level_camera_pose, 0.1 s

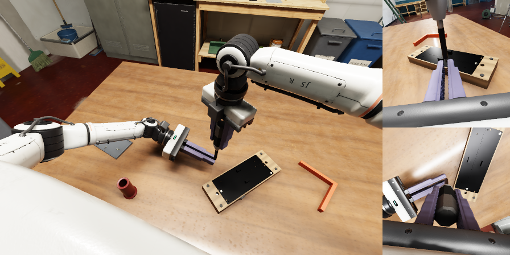R 82 410 294, 0 100 0, 60 0 -80, 30. L 74 537 300, 90 23 -37, -38 0 -92, 7. Base. Head 23 50. Camera 613, 0 77 64, 100 0 0
R520603323500600500560500420030 L518634325590523463462500408007 B500500500 E500500

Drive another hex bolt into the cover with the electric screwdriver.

R522601319500600500560500420020 L518634325590523463462500408009
